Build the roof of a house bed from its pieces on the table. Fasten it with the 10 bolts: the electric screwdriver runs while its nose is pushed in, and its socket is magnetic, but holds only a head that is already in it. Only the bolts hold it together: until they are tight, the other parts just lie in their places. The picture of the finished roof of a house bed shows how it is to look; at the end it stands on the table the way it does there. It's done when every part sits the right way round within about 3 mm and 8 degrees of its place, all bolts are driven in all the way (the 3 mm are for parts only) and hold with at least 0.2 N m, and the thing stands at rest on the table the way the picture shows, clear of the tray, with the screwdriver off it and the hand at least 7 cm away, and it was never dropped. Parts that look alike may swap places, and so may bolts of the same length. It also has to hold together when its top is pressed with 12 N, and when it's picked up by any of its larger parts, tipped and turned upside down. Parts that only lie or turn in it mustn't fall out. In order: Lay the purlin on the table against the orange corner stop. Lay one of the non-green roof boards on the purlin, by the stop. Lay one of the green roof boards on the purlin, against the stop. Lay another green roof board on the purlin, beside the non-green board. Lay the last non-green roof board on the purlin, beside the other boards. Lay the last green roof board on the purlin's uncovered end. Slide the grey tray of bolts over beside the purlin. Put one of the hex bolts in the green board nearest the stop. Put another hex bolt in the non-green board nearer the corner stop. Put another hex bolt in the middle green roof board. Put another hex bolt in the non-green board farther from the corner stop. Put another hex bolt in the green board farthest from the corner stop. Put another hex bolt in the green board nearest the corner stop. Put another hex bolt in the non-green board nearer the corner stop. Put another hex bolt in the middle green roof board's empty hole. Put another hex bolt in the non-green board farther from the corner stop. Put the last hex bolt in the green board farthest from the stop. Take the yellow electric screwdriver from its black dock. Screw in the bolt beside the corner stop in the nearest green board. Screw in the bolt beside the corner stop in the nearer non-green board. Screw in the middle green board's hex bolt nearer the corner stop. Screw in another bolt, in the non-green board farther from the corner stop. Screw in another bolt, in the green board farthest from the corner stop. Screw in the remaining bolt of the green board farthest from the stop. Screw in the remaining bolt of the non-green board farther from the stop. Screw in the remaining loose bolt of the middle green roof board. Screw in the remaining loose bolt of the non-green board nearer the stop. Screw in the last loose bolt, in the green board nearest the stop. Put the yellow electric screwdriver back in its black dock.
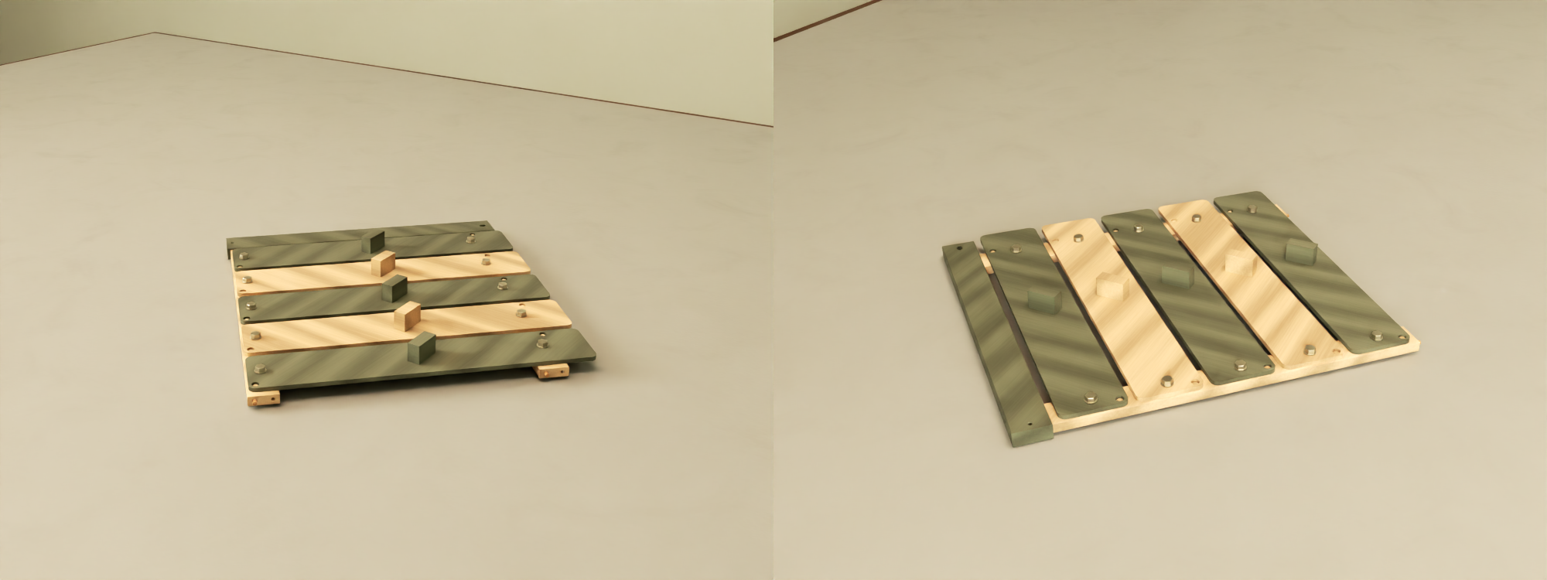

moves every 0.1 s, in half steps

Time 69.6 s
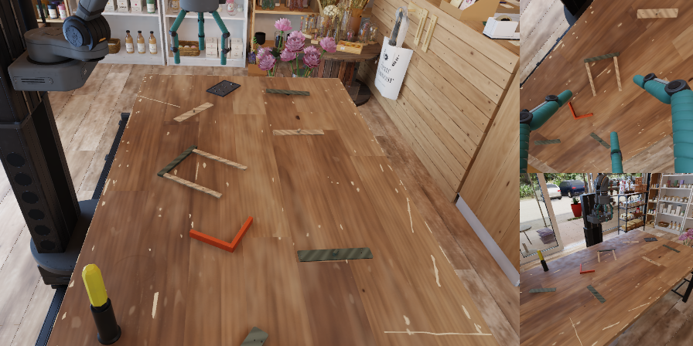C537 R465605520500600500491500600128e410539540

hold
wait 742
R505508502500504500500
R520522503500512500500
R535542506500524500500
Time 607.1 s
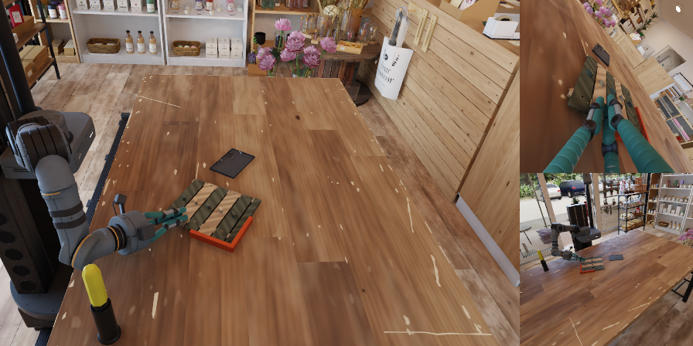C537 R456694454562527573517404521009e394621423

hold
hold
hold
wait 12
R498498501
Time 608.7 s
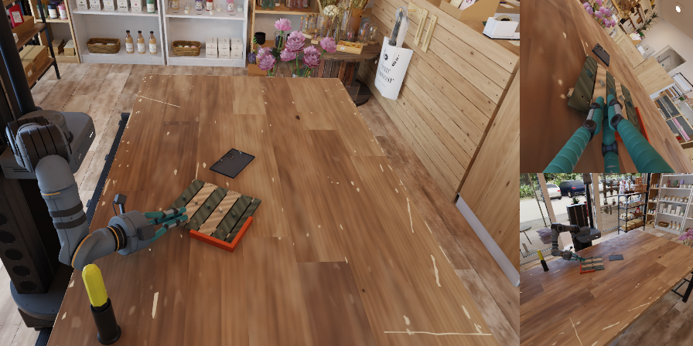C537 R456694455562527573517404521009e394621423

hold
hold
R500502500
R498502501
R500502500
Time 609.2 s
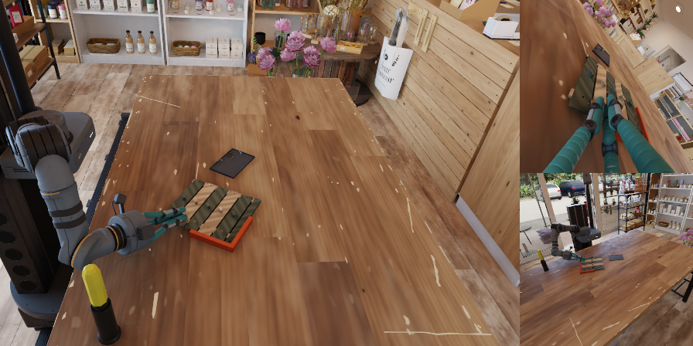C537 R456694455562527573517404521009e394621423

R500502500
R500504500
hold
hold
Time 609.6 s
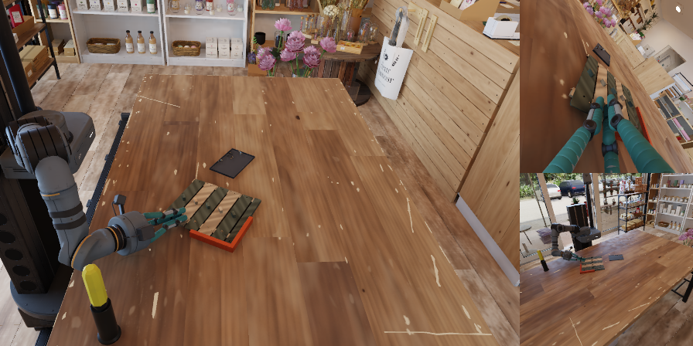C537 R456694455562527573517404521009e394622423

hold
hold
R500500500500500500506
hold
hold
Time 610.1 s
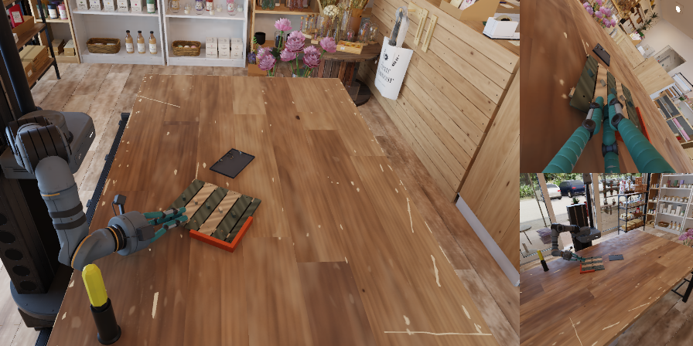C537 R456694455562527573517404521015e394622423

hold
hold
hold
R500500500
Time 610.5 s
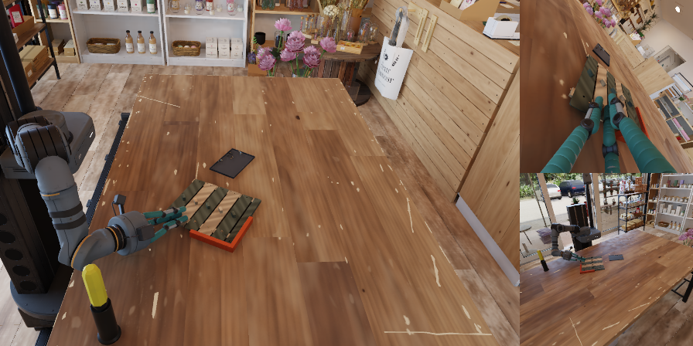C537 R456694455562527573517404521015e394622423

hold
hold
R500500500
hold
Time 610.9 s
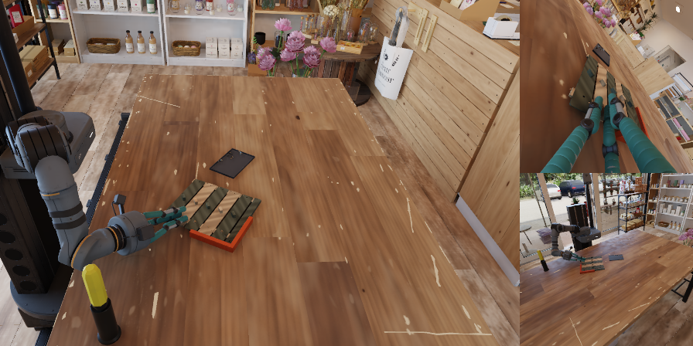C537 R456694455562527573517404521015e394622423

hold
hold
hold
hold
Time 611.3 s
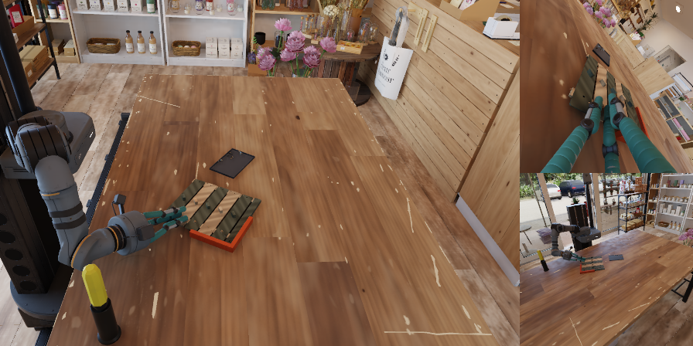C537 R456694455562527573517404521015e394622423

hold
hold
hold
hold
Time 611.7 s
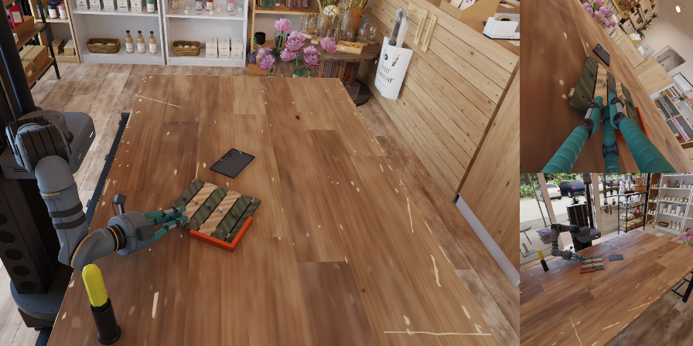C537 R456694455562527573517404521015e394622423

hold
hold
hold
hold
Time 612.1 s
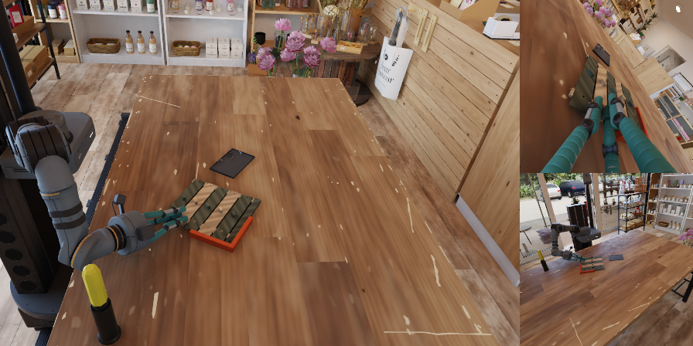C537 R456694455562527573517404521015e394622423

hold
hold
hold
hold
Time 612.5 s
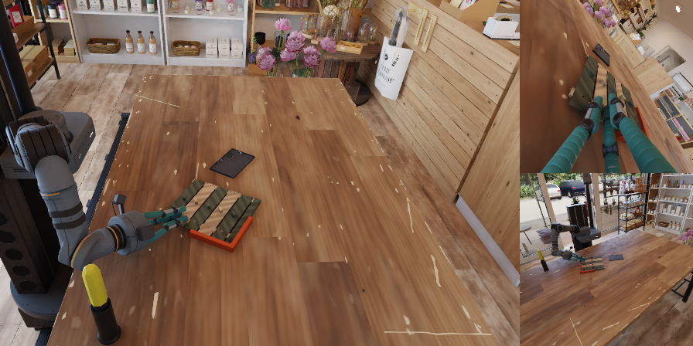C537 R456694455562527573517404521015e394622423

hold
hold
hold
hold
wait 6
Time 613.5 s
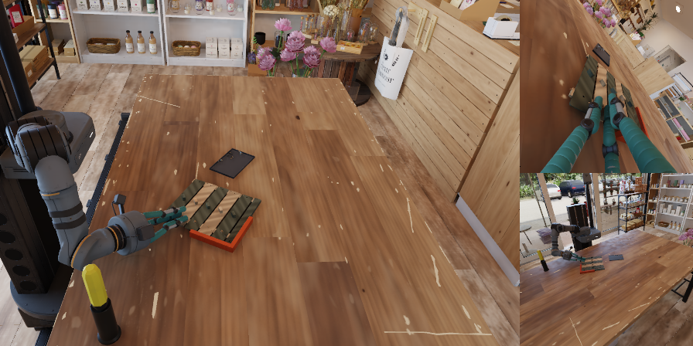C537 R456694455562527573517404521015e394622423

hold
hold
hold
hold
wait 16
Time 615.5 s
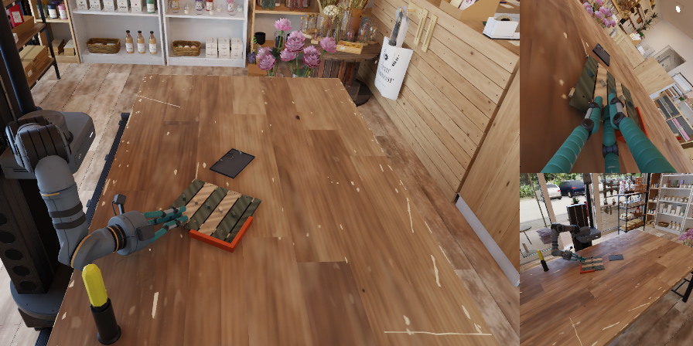C537 R456694455562527573517404521015e394622423

hold
hold
hold
hold
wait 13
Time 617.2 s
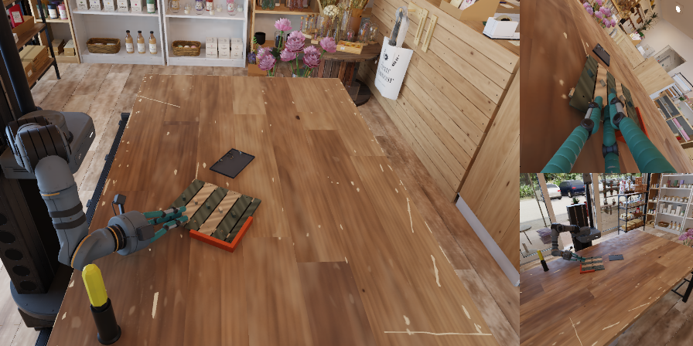C537 R456694455562527573517404521015e394622423

hold
hold
hold
hold
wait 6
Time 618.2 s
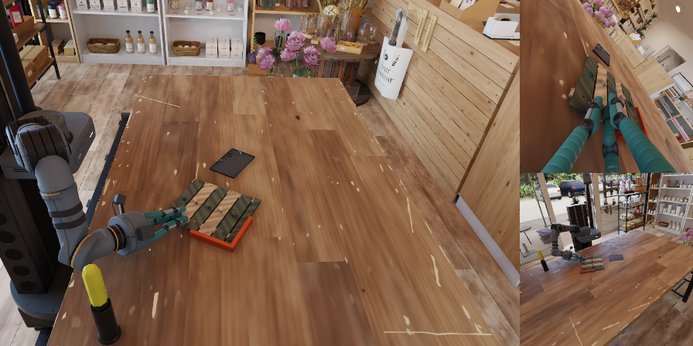C537 R456694455562527573517404521015e394622423

hold
hold
hold
hold
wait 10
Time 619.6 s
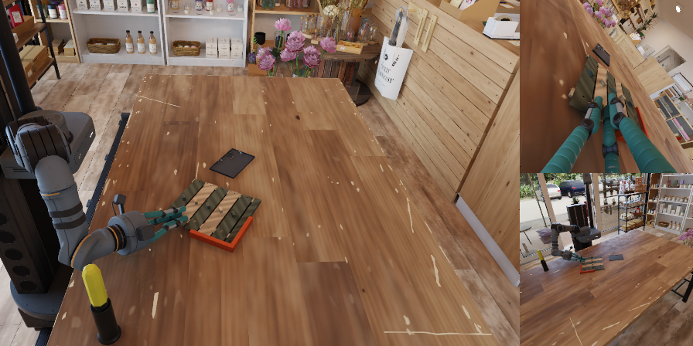C537 R456694455562527573517404521015e394622423

hold
hold
hold
hold
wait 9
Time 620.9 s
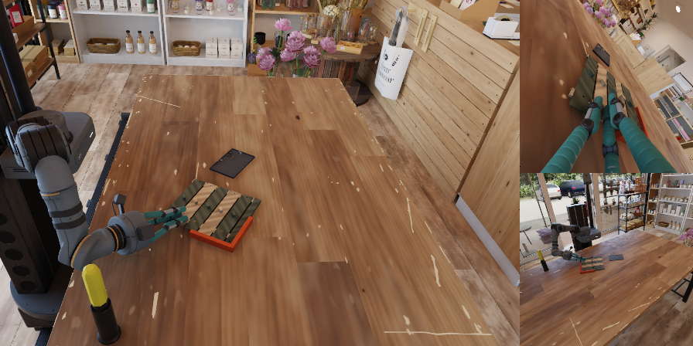C537 R456694455562527573517404521015e394622423

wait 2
R500494500
R501478502
R503462505
R506452511496500502500
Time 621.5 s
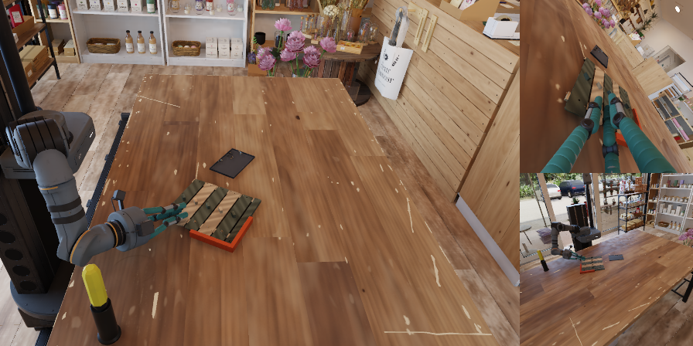C537 R456689455562528573517404522015e393618424

R511454524490500508506
R522470549481498515500
R530490570472498520500
R532502578470498524500
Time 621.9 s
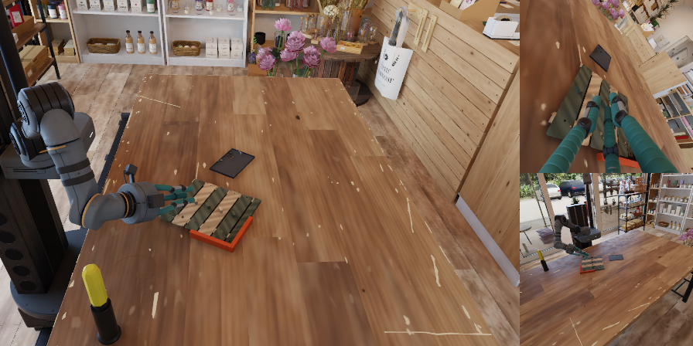C537 R461683465558544568527410535022e395602439

R530506579468498525500
R528506580467498523500
R527506583468498525500
R525506580468498525500
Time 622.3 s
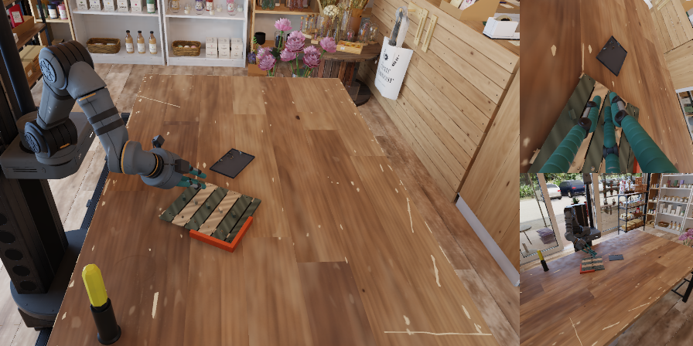C537 R467684483547569555541427555021e399589463

R526504577468498525500
R529500578468498525500
R531498577468498525500
R532502576468498525500
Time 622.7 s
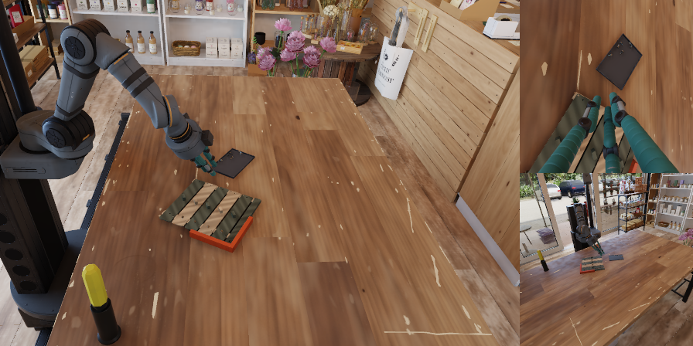C537 R473684500532588537551452571021e404585485

R530506575469498526500
R529506578469498526500
R530502575468498525500
R531500577466498525500
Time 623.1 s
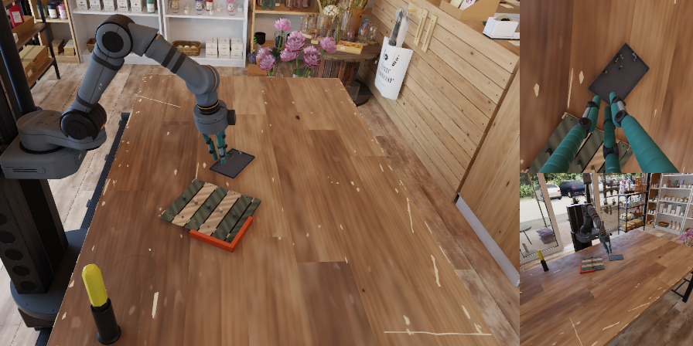C537 R480685518513598515555480581021e417588505

R530504570468498525500
R523516563473498522500
R516526546481500515500
R507528526489500508500
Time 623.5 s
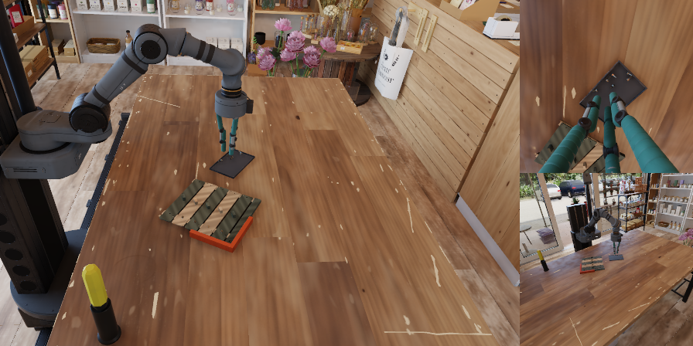C537 R486687532497600495555505583021e432599523

R503524510496500505500
R499518503
R500512500500500500500
R500508500
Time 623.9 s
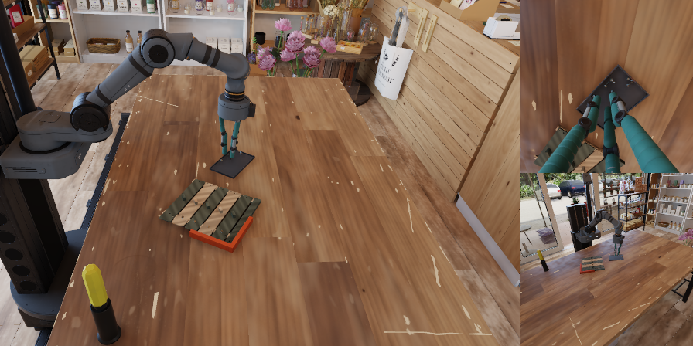C537 R486691533495600493555509583021e434602526

hold
R499502498
R499502498
R498502501
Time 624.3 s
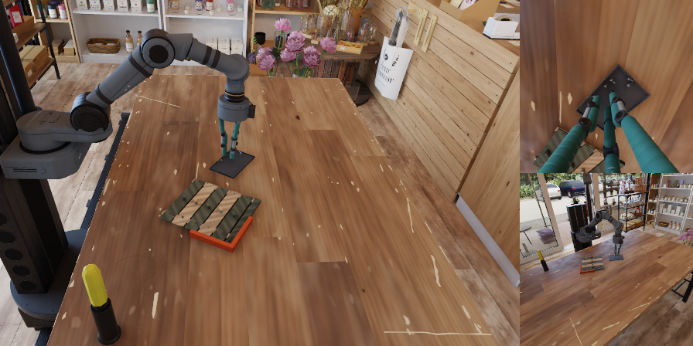C537 R486692533495600493555508583021e434602526

R498502501
hold
hold
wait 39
R500504500
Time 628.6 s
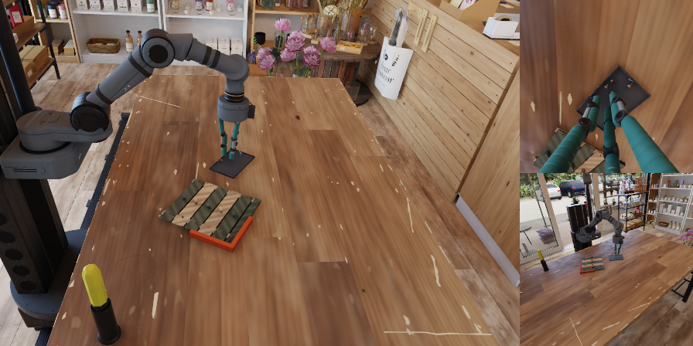C537 R486692533495600493555508583021e434602526

R501508502
R499510503
R498510501
R499508498
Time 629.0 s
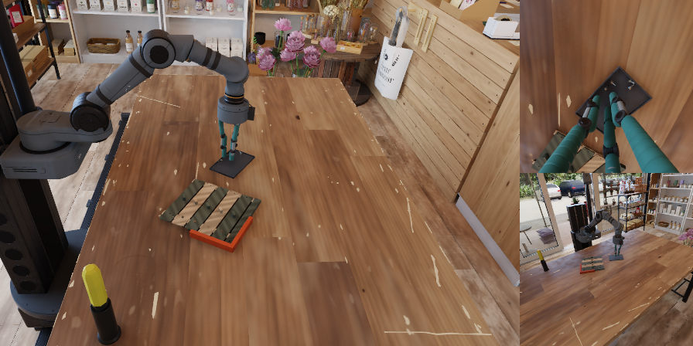C537 R486694533495600493555508583021e435602526

R501508497
R502506499
R500506500
R500506496
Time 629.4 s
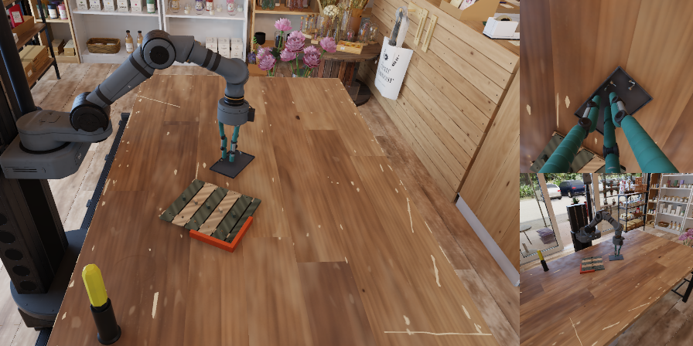C537 R486695533496600493555508583021e435603526

R501506490
R503504485
R502504483
R503504485498500501500
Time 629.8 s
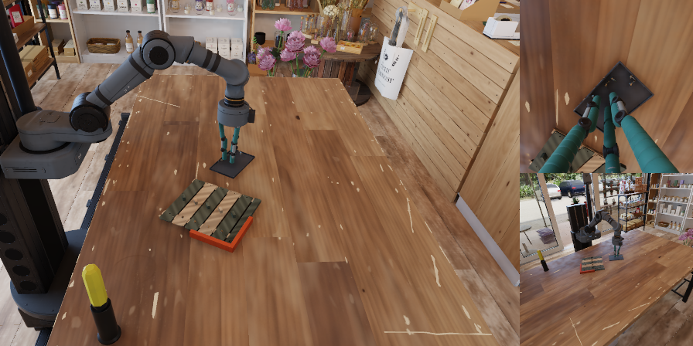C537 R486695531496600493555508583021e435602524

R502504487
R503502489
hold
R501498497
